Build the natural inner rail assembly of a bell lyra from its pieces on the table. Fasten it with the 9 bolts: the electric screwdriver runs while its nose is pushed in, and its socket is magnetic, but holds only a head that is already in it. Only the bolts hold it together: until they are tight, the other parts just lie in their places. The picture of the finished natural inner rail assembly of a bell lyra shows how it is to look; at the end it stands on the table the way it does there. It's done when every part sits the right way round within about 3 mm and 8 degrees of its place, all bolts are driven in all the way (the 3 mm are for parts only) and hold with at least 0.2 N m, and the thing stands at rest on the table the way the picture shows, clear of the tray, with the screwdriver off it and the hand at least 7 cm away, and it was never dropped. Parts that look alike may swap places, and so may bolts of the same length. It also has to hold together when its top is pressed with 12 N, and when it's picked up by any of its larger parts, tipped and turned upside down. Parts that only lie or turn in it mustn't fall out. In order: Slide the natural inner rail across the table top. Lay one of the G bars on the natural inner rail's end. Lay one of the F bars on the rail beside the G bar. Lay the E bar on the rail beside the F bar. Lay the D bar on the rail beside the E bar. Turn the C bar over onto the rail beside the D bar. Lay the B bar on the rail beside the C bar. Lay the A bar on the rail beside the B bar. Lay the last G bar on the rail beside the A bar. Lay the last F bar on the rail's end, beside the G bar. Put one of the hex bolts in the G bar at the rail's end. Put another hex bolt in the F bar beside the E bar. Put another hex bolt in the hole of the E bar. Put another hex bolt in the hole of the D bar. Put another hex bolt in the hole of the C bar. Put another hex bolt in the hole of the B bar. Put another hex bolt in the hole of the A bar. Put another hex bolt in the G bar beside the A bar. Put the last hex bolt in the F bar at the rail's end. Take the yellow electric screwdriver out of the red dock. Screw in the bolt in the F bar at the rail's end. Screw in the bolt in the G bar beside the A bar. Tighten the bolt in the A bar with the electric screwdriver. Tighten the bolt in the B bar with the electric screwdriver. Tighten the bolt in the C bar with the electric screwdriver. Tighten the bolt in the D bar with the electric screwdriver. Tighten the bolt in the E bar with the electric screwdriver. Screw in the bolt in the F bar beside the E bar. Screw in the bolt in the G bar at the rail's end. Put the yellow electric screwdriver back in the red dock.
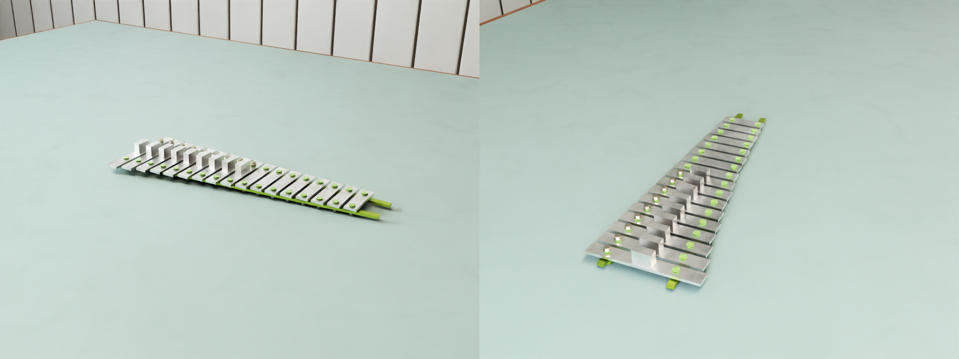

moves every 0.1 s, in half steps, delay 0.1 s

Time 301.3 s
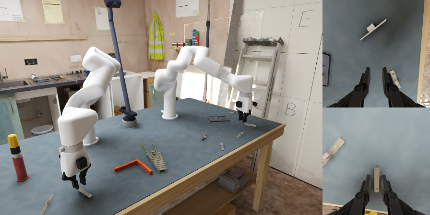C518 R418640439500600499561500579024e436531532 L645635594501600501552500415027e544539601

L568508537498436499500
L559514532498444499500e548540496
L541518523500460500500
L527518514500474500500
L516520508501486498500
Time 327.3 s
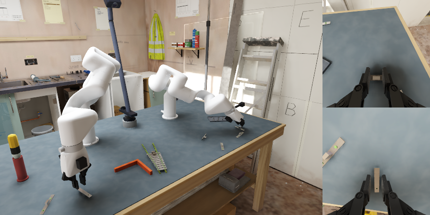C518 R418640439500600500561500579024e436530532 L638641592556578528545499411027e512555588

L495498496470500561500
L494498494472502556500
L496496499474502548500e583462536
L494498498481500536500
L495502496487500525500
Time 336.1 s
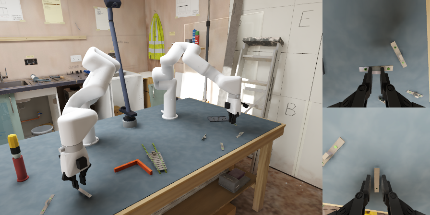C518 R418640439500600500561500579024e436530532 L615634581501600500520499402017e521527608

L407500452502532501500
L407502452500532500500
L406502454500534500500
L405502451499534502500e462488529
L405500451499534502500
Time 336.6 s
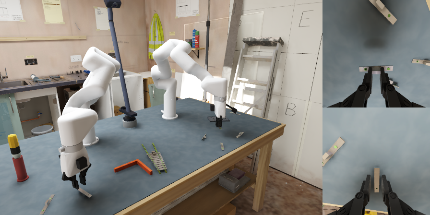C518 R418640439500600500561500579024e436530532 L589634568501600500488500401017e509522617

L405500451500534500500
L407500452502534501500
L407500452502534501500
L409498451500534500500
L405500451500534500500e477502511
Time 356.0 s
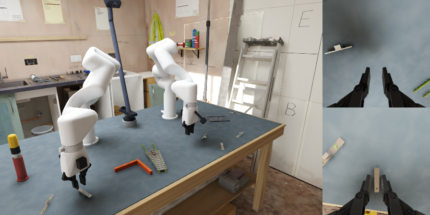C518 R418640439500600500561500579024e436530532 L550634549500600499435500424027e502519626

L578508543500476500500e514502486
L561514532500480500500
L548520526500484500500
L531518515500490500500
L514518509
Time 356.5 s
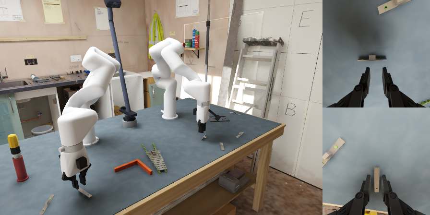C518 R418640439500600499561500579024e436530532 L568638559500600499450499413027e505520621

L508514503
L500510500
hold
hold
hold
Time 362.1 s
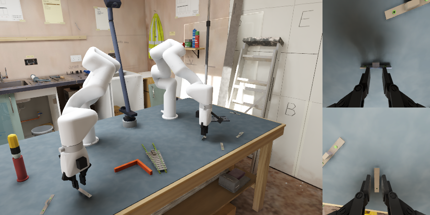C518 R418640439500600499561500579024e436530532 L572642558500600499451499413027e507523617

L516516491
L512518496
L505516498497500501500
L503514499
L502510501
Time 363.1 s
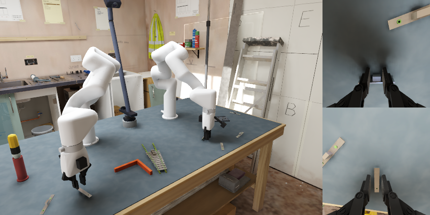C518 R418640439500600499561500579024e436530532 L575648557499600497451497413027e509526612

hold
hold
hold
hold
hold
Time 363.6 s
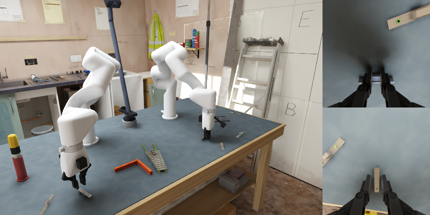C518 R418640439500600499561500579024e436530532 L574648557499600497451497413018e509526612

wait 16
L500500500500500500491
L500496500500500500491
L500492500500500500491
L500486500
L500482500
L499478497498504499500
L496476499497512497500
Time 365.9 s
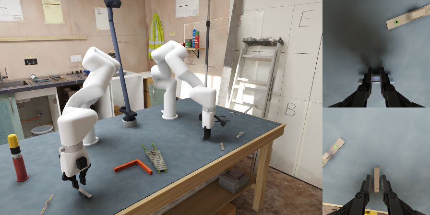C518 R418640439500600500561500579024e436530532 L574644557499600497451496413017e509524615

L492478497493520495500
L486484493491530495500e503482529
L482492491488540492500
L478496490485548488500
L476500491481554487500
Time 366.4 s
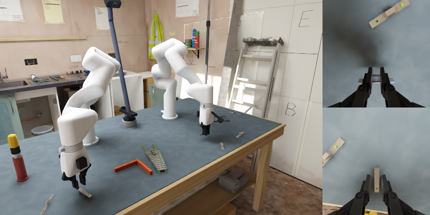C518 R418640439500600500561500579024e436530532 L571640555502599488428493431017e512518623

L476500489481556487500
L477500492483554489500
L475498493482554491500
L478500496480554495500
L478500496479556499500
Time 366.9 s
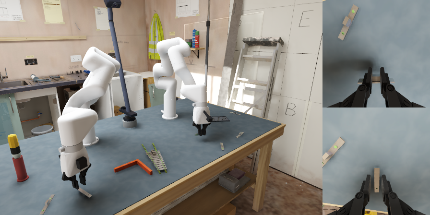C518 R418640439500600500561500579024e436530532 L564640553501595469403494478017e520514631

L478500496478556501500
L478500496478556501500
L480500497480556503500
L482500498482556504500e505504491
L484500498482556508500
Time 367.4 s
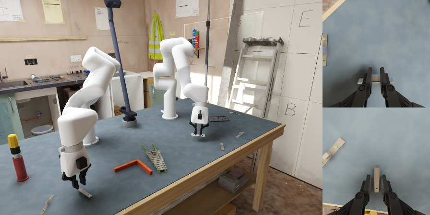C518 R418640439500600499561500579024e436530532 L559640552480587455405494531017e524514632

L483500500483556511500
L487500502484554515500
L483500500481554519500
L483502500477548522500
L484504498473538527500
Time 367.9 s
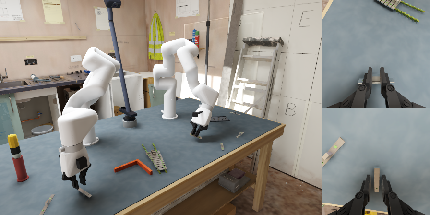C518 R418640439500600499561500579024e436530532 L553640551447574459434494575017e529519621

L484506498475528529500
L485508499477518528500
L490512499484510522500
L494514500490504516500
L496514501497502509500
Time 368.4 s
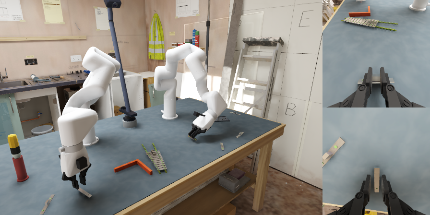C518 R418640439500600499561500579024e436530532 L550642550425552458451498587017e537528610

L500514500
L500508500
L499506502500500500514
L501504503500500500510
hold
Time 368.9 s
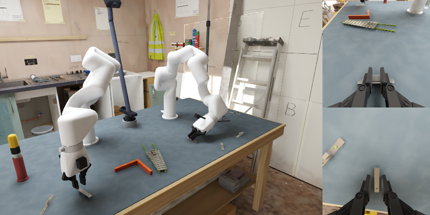C518 R418640439500600499561500579024e436530532 L549644550423549458451498587017e539530608

hold
hold
hold
hold
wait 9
L500496500
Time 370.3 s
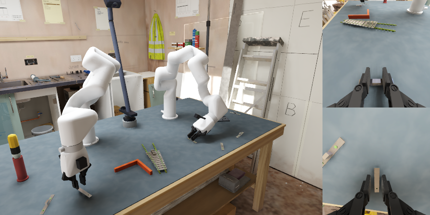C518 R418640439500600499561500579024e436530532 L549644550423549459451498587027e539530608

L500490500501500496500
L501486498505500487500
L500488500512500479500e463472525
L501488503518502468500
L503488503524502458500
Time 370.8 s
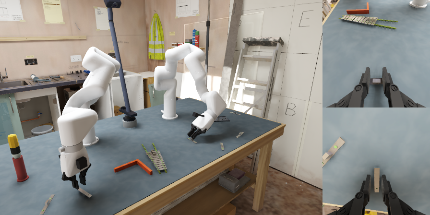C518 R418640439500600500561500579024e436530532 L550642551432563463451498587027e532524614

L504492501530500447500
L503498503532500439500
L505498504533502437500
L506498502532502439500
L504500499527502448500e459498509
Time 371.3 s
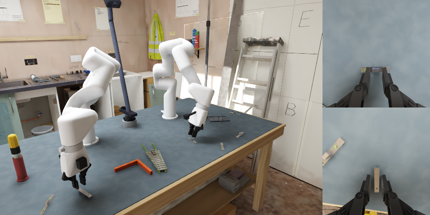C518 R418640439500600500561500579024e436530532 L551640552475596488451499587027e520516627

L504500499521502459500
L503500499515502471500
L502502501509500480500
L501502503506500489500
hold
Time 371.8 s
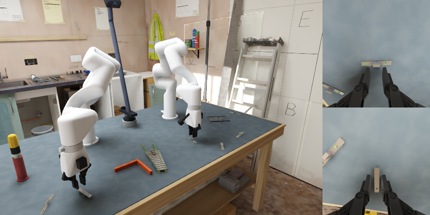C518 R418640439500600500561500579024e436530532 L552641552499600500452500588027e514517626

hold
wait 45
L498502499
L493508495
L487514493
L487520493
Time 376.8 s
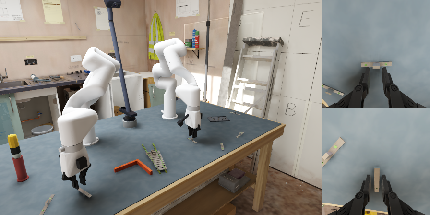C518 R418640439500600499561500579024e436530532 L550642551499600500452499588027e512517625

L491524495500498500500
L495520496
L498514499
hold
L500502500
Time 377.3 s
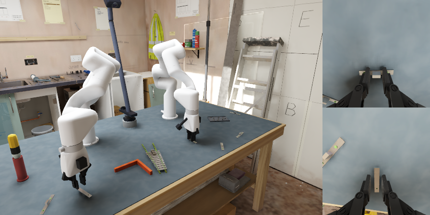C518 R418640439500600499561500579024e436530532 L549647550499600500451499587027e511519621

hold
L500500500500500500489
hold
hold
hold
hold
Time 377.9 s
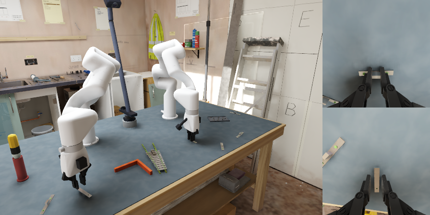C518 R418640439500600499561500579024e436530532 L549647550499600500451499587018e511519621

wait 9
L500498500500500500491
L500490500500500500491
L500480500500500500491
L498470499500502500500
L492462497500506500500
L482458491500516500500
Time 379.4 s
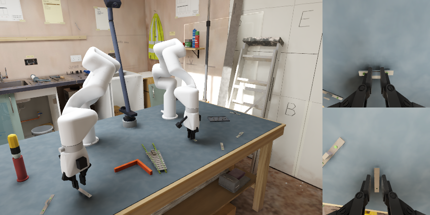C518 R418640439500600500561500579024e436530532 L549642550499600500452500588017e513517626

L468460482500530500500
L454472475500544500500
L439484470502554501500e485502499
L429494466502562501500
L421498461500570500500
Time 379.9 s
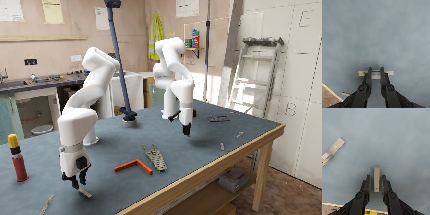C518 R418640439500600500561500579024e436530532 L536634544499600500489499599017e512516629

L422500462500572500500
L422500462500572500500
L422500463500570500500
L420502463499570502500e476516479
L421500461499570502500
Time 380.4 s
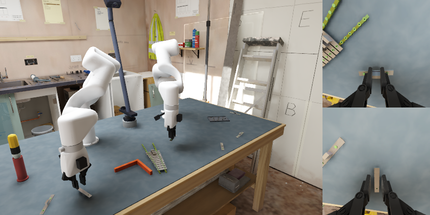C518 R418640439500600499561500579024e436530532 L515634534500600501555499584017e507519623

L421500461500570500500
L425500460498568499500
L433506468499560502500
L446514472499550502500
L461520480500538500500e482520479
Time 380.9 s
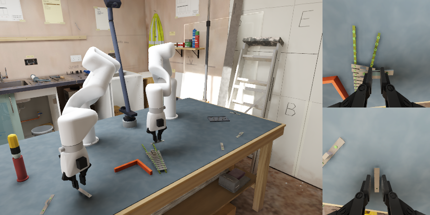C518 R418640439500600499561500579024e436530532 L494635524500600501593500536017e502524616

L475522487498522499500
L486520493497510501500
L497518497
L500512500
L502506501500500500500
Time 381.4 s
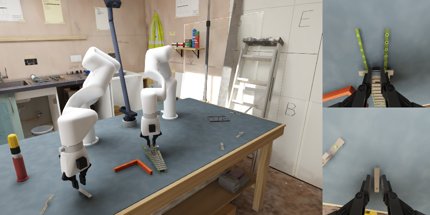C518 R418640439500600499561500579024e436530532 L489640521500600501598500521017e500527613

hold
hold
hold
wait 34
L500504500
L498510499
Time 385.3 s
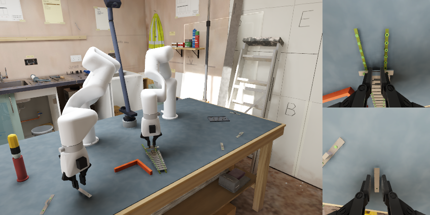C518 R418640439500600499561500579024e436530532 L490641521500600501598500521017e500528613

L498514499
L499514497
L501512498
L500510500
L498504499
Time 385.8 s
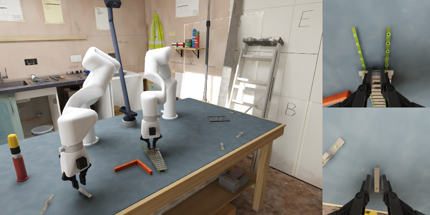C518 R418640439500600499561500579024e436530532 L489644521500600501598500521017e499529611

hold
hold
L500500500
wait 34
L502500501
hold
hold
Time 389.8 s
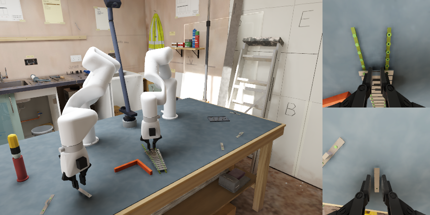C518 R418640439500600499561500579024e436530532 L490645521500600501598500521017e499529611

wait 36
L500502500
hold
L499502502500500500515
L499500502500500500507
hold
hold
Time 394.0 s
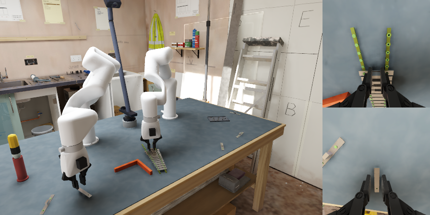C518 R418640439500600499561500579024e436530532 L489645521500600501598500521024e499529611

hold
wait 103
R499502502
R494510506 L500496500
R490518511 L501490498
R488524510 L501478498
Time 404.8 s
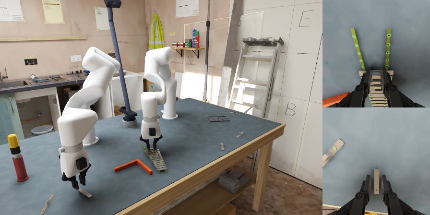C518 R417642440500600500561500579024e436531532 L489644521500600501598500521024e499529612

R491522507 L502470501500496500500
R494518504 L505466504500486500500
R499512502500498500487 L509466510503476499500
R500506500 L516466514501460498500e500484523
L523472519500446500500
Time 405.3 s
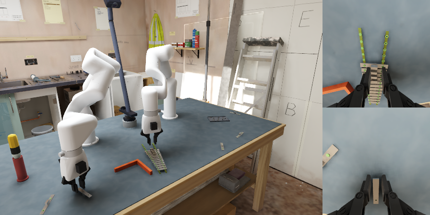C518 R416646441500600500561500580024e436532530 L492635523500600501592500539024e501525617

L526482522500436500500
L532486524500426500500
L531488526500424500500e502486524
L534490525502424501500
L529490525502424501500
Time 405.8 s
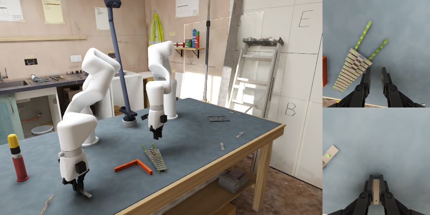C518 R416646441500600500561500580013e436531530 L500631530499600501545500589024e502520624

L532490524500426500500
L531490526500424500500
L533490527501422498500e506488524
L530488528501424498500
L529490527500424500500
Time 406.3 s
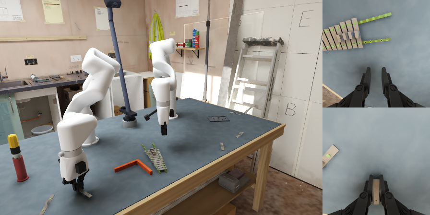C518 R416646441500600500561500580013e436531530 L509628537499600500475500597024e506516630

L534488523500422500500
L531490526502424501500
L531490526500424500500e517490523
L531490526500424500500
L531490526500424500500
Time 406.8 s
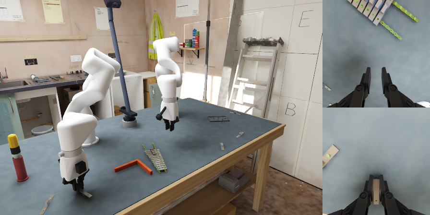C518 R416646441500600500561500580013e436531530 L518625544499600499416500554024e512513637

L534488525501424498500
L531490526502424501500
L529490525502424501500
L531490526503424499500
L529488525500422500500
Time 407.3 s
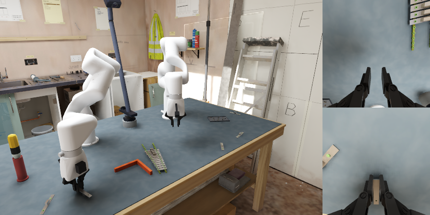C518 R416646441500600500561500580013e436531530 L527622551500600500401500484024e525511644

L533490527500422500500
L532488524500422500500
L529490525500424500500
L533490527500422500500e529504532
L531490526502424501500
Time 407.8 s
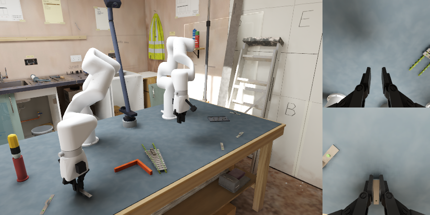C518 R416646441500600500561500580013e436531530 L535619559500600499439499421024e536511654

L532488524502424501500
L530490528502424501500
L531490526501424498500e510504531
L532488524501422498500
L529490527502424501500
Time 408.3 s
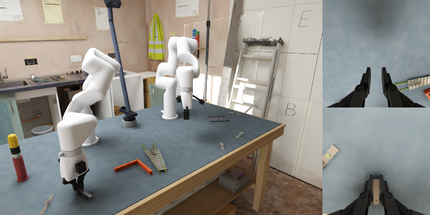C518 R416646441500600500561500580013e436531530 L544616566501600500508499400024e539512663

L531492526502424501500
L534490525500422500500e499504527
L529490525500424500500
L530490523500428500500
L523492519502440501500
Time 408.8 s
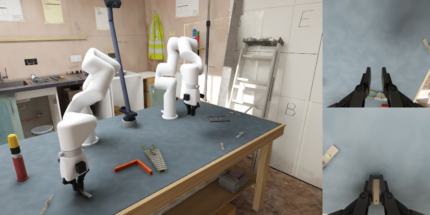C518 R416646441500600500561500580013e436531530 L552614572500600500572500431024e537513671

L522492516502452501500
L515494512501466498500e500502513
L510496508501478498500
L503500503500490500500
hold
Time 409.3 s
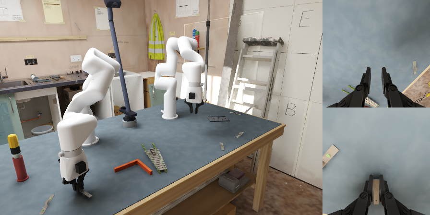C518 R416646441500600500561500580013e436531530 L556612575500600501589500455024e536513673

hold
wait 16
R500496500500500500493 L497498497499498502503
R500488500500500500493 L491494488496496505500
R500476500500500500493 L483486475492492510500
R502462501 L475480463490486516500
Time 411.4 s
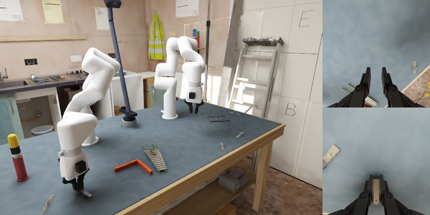C518 R416644441500600500561500580013e435530531 L554611573498600498590501457027e537513673

R511450504504496495500e486480521 L465474449486480522500
R521442512508490490500 L455468437484476528500
R537436522513482481500 L450462425482474534500
R551438531519474471500 L449460424483474536500e511498474
R562440539522468463500 L450458425484472539500
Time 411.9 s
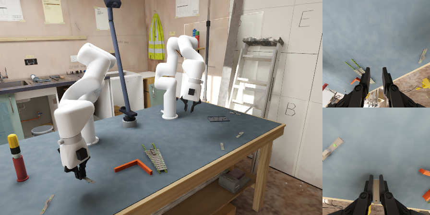C518 R422629445511599506552489585012e426522536 L543603557475595482595520475027e538513667

R575440546522464455500 L449458422483472541500
R582440551523460449500e459486485 L447460422485474541500
R583440553520460444500 L447460422487476542500
R583440553516464442500 L447460424489478543500e492496452
R581438552513468439500 L445458421490478545500
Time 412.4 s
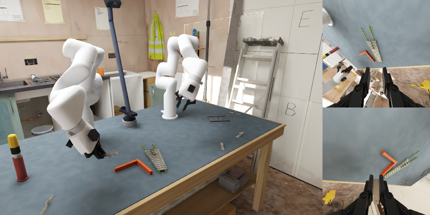C518 R443613458545583533508459591012e414517534 L529592535449577462585553493027e536511655

R586438552510468436500 L445458421491480548500
R582440549508472435500 L447460422492482546500
R582438551507476432500 L448458420492482546500
R579440547505480432500e511510483 L447456422493486549500
R579442547503484433500 L451458423493488549500
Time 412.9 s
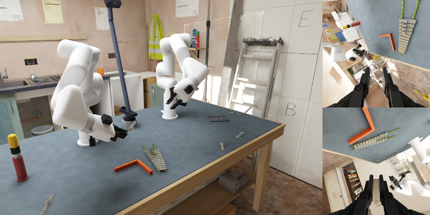C518 R466596472572544553459464584012e413518530 L514580514429548448555584503027e516513635

R580444550503488433500 L452460426496488547500
R573444545502494435500 L451462429496492547500
R561454539502496446500 L460468441496494541500
R546464527501500456500 L472476454497496531500
R534476518503502469500 L481482470498498523500e486518474
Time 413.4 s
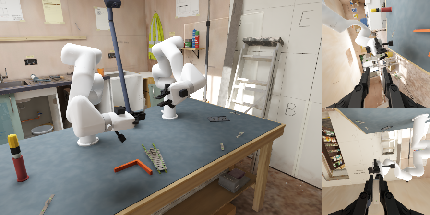C518 R485582483580501560440493579012e415520528 L501570495421516441517598503027e509520621

R519486511502502482500 L490490481499498515500
R509494505501500492500 L494496492
L499498497
hold
hold
